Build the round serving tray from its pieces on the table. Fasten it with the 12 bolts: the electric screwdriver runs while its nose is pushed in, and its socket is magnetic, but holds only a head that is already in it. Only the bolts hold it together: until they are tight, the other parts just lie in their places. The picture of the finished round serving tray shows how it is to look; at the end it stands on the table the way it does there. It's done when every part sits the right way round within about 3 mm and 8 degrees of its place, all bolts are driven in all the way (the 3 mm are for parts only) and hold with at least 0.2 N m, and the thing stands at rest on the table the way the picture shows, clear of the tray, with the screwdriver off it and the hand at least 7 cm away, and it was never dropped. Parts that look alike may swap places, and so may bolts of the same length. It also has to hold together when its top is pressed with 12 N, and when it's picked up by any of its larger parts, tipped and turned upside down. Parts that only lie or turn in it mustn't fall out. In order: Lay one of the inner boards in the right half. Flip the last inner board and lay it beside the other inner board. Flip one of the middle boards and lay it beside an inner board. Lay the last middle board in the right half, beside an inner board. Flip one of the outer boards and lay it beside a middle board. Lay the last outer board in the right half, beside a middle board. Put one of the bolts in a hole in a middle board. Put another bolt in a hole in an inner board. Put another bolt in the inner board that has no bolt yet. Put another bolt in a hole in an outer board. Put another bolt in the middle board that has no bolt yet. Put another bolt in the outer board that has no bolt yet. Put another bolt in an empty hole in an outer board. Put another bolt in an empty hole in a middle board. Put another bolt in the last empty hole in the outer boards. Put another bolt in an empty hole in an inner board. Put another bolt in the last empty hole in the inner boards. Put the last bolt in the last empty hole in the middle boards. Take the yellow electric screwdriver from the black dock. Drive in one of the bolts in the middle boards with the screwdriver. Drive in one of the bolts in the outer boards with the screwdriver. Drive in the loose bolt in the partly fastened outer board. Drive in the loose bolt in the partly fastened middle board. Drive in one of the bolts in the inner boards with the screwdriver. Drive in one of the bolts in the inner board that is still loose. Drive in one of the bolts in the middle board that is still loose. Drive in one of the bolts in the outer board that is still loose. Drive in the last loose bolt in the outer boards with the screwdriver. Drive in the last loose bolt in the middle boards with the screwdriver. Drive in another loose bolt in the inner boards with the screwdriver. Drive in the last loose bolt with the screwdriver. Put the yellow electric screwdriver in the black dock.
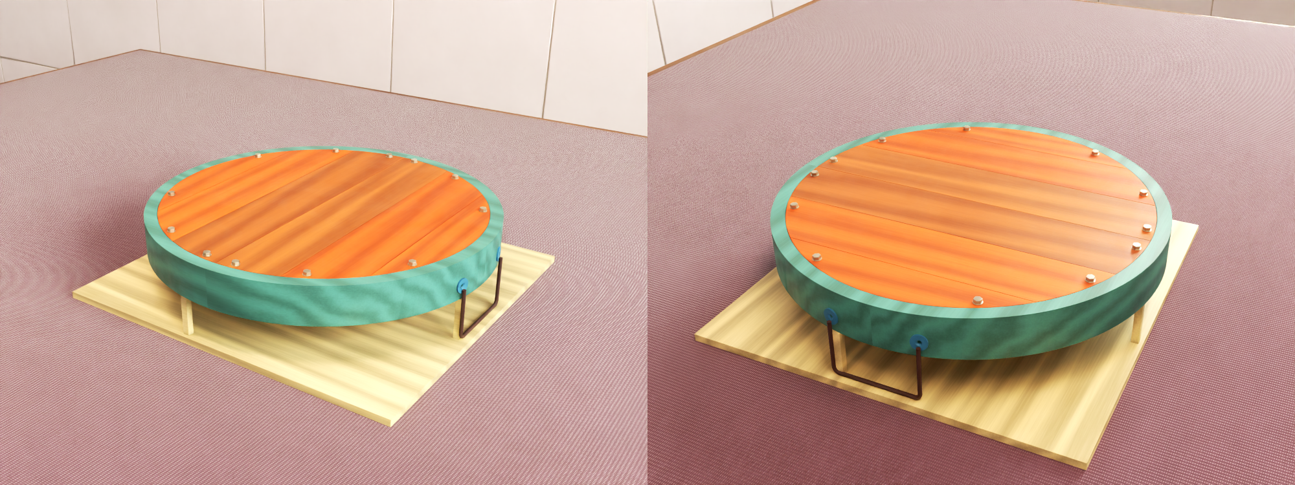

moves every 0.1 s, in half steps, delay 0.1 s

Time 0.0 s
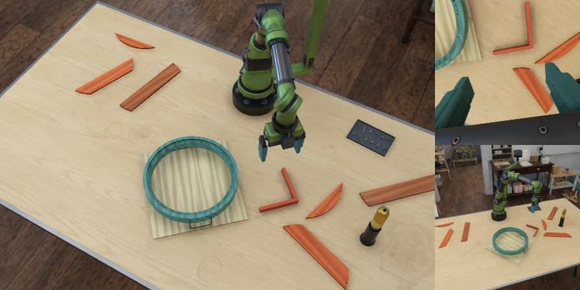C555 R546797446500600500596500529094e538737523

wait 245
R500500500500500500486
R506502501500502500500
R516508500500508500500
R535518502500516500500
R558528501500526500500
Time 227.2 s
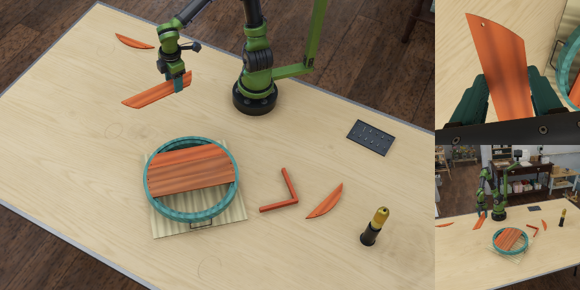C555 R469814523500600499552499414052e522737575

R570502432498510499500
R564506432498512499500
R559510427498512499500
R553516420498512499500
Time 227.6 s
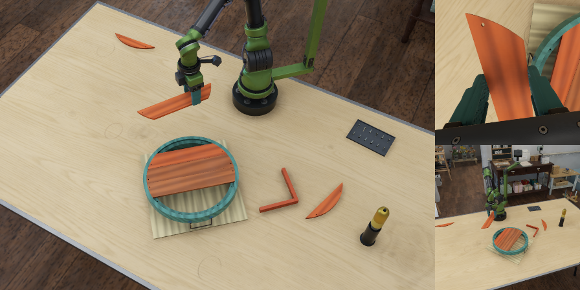C555 R484815509501600499544498410052e524735570

R546522415498510499500
R539524413498510499500
R532528410498510500500
R527530412498510500500
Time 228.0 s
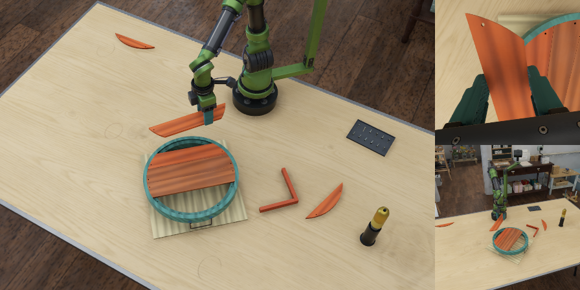C555 R493820491502600498537497407052e530732550

R521534413498510500500
R516538412496510499500
R513542413496510499500
R507542414498510500500
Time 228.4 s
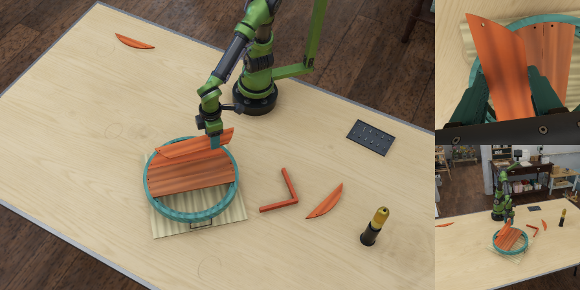C555 R498827474503600498531497405052e537734532

R504540419498508500500
R504536429498506500500
R504526448498504500500
R503512469
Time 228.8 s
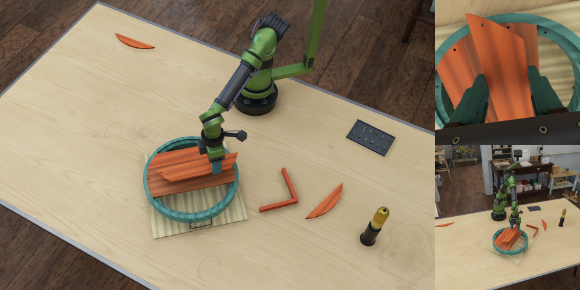C555 R500836457503600497524497403052e541744511

R498504484
R498500492
R499500496
R501500496
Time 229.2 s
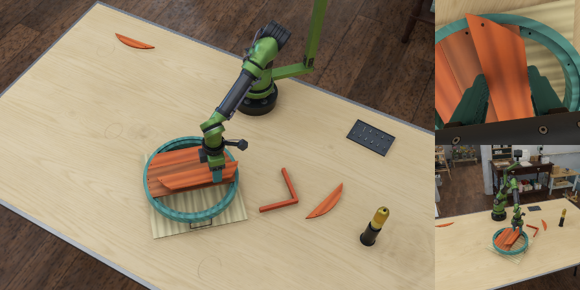C555 R500837453503600497524496403052e542745509

hold
hold
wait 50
R498502492
R495506479
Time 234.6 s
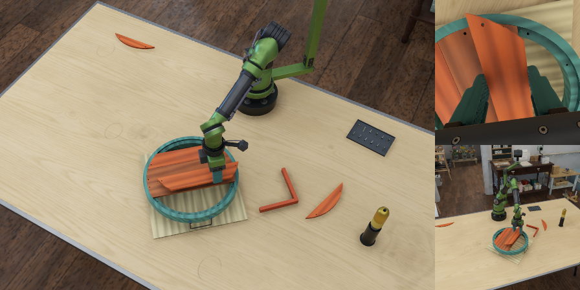C555 R500837453503600496524496403052e542745509

R494510464
R491512453
R491512451498502500500
R491512455
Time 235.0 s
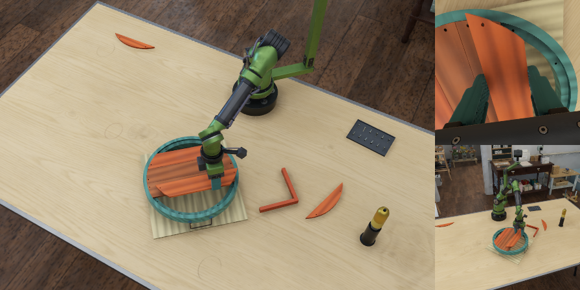C555 R499839446503600497524496403052e541749503

R495514468
R496516484
R497514497
R498508500
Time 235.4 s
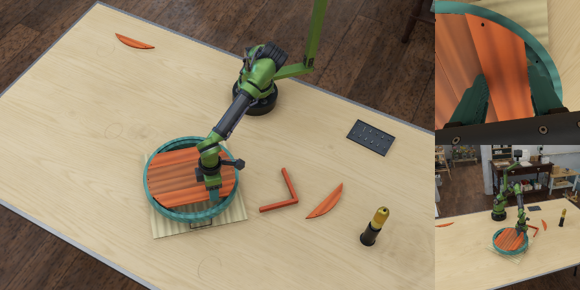C555 R498843439503600496523496403052e539754497

R497504503
R497500503
R496500501500500502500
hold
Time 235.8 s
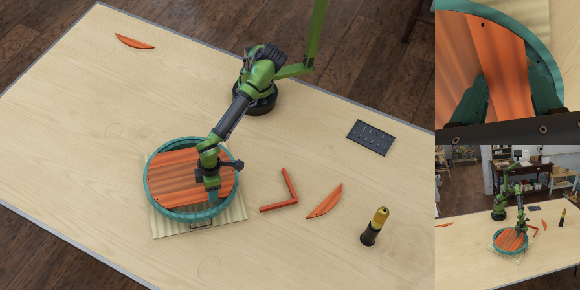C555 R497844439503600496523495403052e539754497

R496502499502500501500
R498504499503500503500
R498504500503500503500
R498504500503500503500
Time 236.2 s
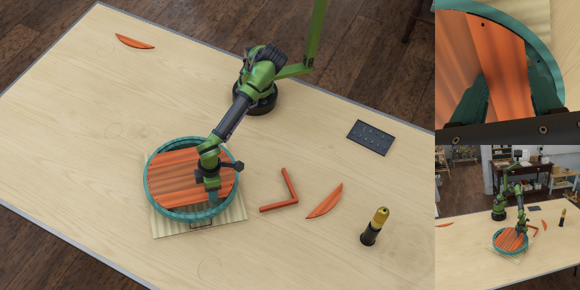C555 R497844439501600497523497403052e540755497

R498504499504500501500
hold
R498502500502500500500
hold
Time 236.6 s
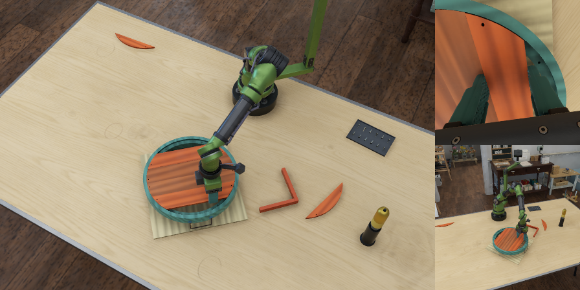C555 R497845439500600500523500403052e540756496

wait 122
R500502500
hold
hold
hold
hold
hold
hold
hold
hold
hold
hold
hold
hold
hold
hold
hold
hold
hold
hold
hold
hold
hold
hold
hold
hold
hold
hold
hold
hold
hold
hold
hold
hold
hold
hold
hold
hold
hold
hold
hold
hold
hold
hold
hold
hold
hold
hold
hold
hold
hold
hold
hold
hold
R500502500500500500515
hold
hold
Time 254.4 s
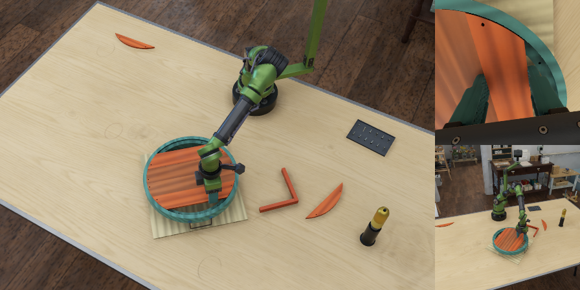C555 R497845439500600500523500403052e540756495

hold
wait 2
R500498500
R500488500
R499476502498500500497e508492508
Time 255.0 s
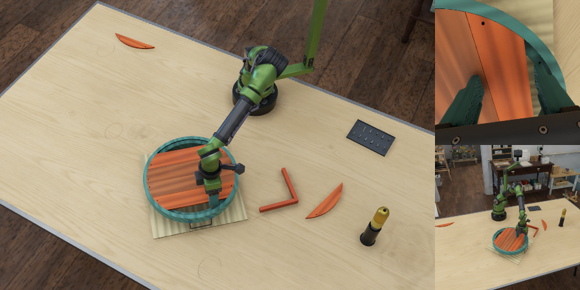C555 R497845439500600500523500403067e540756495

R498464517498502500500
R495458538500504500500
R488460564500506500500
R485464584500508500500
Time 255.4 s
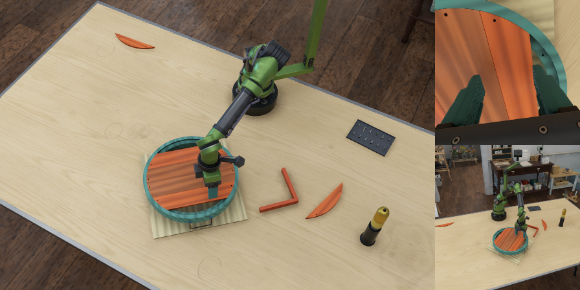C555 R496838443500600500522500402064e541752500

R482466597500508500500
R482466601502510500500
R479468603502510500500
R477472604502510500500
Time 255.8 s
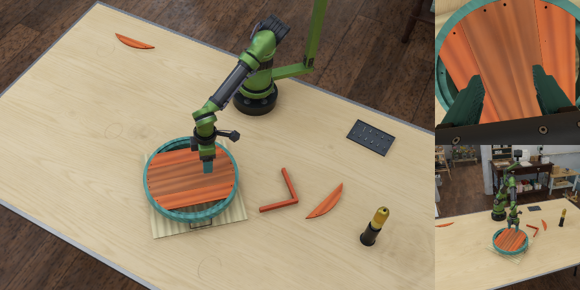C555 R492830465500600499515499401064e540739520

R475474604500510500500
R475474602500510500500
R473476603502510500500
R468480602502510501500
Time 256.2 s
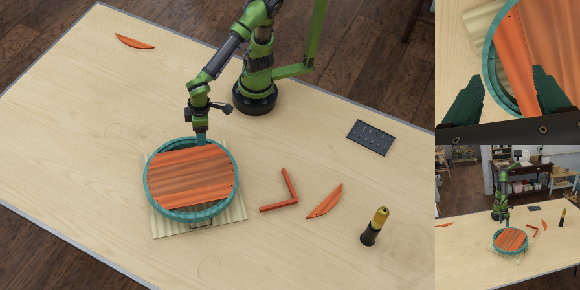C555 R487825484500600498508499400064e535733536

R464480601502510501500
R462482601502510500500
R462484599502510500500
R460488600502510501500
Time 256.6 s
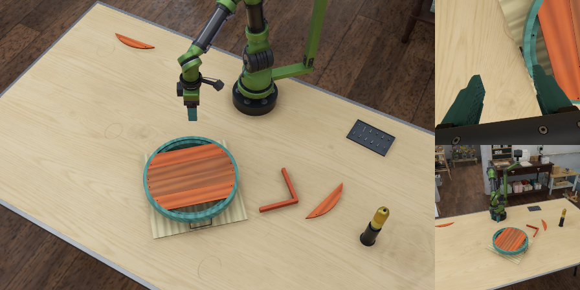C555 R479820508500600499501499400064e524734567

R458494600502510501500e504518571
R456496601502510500500
R455498597502510500500
R452498595500510502500
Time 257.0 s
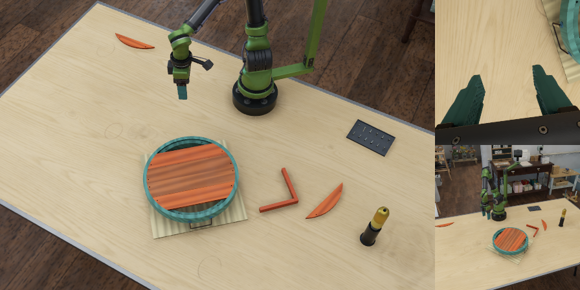C555 R470819529500600499494499400064e525738580

R453500597500512502500e506510527
R451504598502512500500
R447506597502510500500
R446508595502510501500e484512520
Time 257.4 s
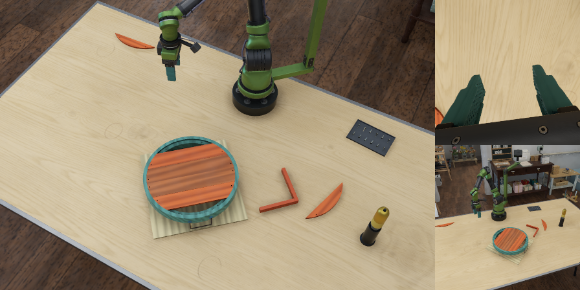C555 R460820549500600499485499401064e525740584

R448510594500510502500
R448514594500510500500
R448516592500510500500
R445516591502510501500
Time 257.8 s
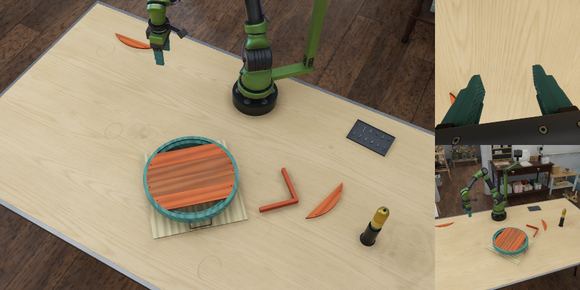C555 R450822567500600499479499402064e521743589

R445520589502510501500
R442522587500510502500
R439524584500508502500
R439526582502508501500
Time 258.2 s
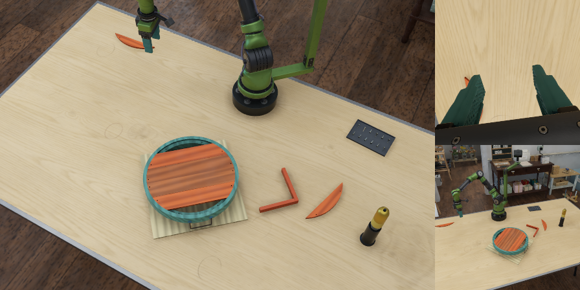C555 R438826586500600499472499404064e513750596

R437528582502510500500
R435530583500510500500
R432534578500510502500
R433538573500510502500
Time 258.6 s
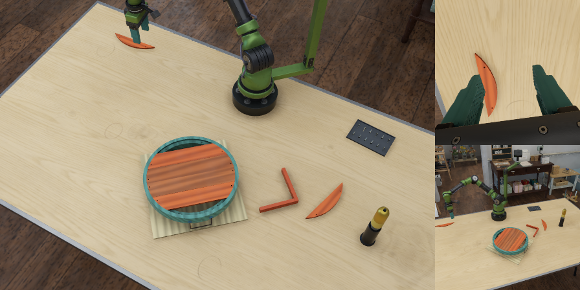C555 R425833604501600500466500406064e501760601

R433536575500508502500
R437534574500508502500
R445534564500508502500
R458534549500506502500
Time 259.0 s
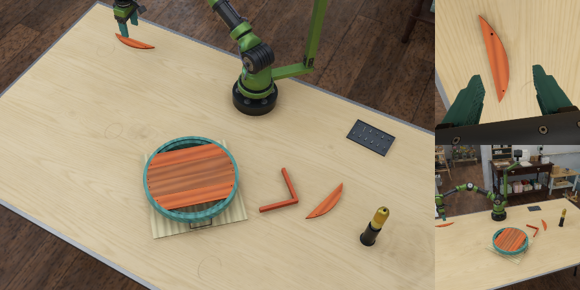C555 R410841621501600500459500409064e483780601

R476532528
R489528513
hold
R498504500
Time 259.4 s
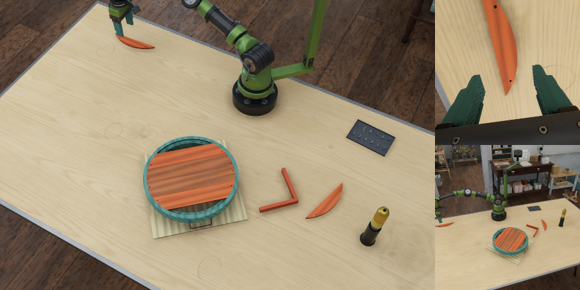C555 R406848627500600500458500409064e478787600

hold
hold
hold
hold
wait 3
